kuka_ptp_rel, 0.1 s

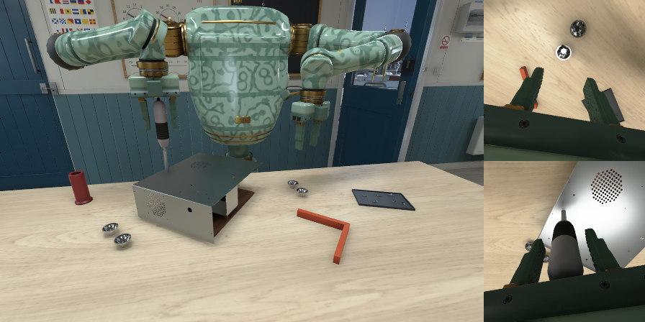R joints 75 58 -74 125 -137 122 15, 365 -248 249, -10 -1 -100, -15 99 0, 54. L joints 85 43 -99 121 106 -95 135, 369 158 176, -4 -2 -100, -47 88 0, 54. Torso joints 371. Base. Camera 981 -118 364, -93 12 -35, 14 99 -1

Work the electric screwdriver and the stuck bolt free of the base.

; hold
